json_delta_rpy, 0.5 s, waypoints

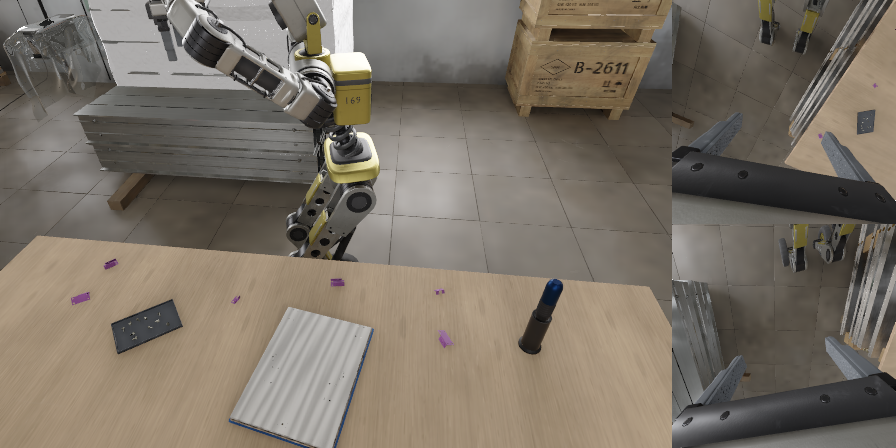R 375 -276 1198, 0 0 -100, 0 100 0, 110. L 399 60 1242, 0 0 -100, 0 100 0, 110. Base. Camera 88 1270 1590, -6 -77 -63, -99 10 -3

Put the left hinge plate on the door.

{"right": {"position": {"x": 15.5, "y": 22.2, "z": -0.2}, "rotation": {"roll": 0.1, "pitch": 0.1, "yaw": 3.5}}, "left": {"position": {"x": -4.4, "y": 23.1, "z": -0.6}, "rotation": {"roll": 0.1, "pitch": -0.1, "yaw": 3.1}}, "base": {"forward": 10.3, "left": 0.3, "turn_left": 6.2}}
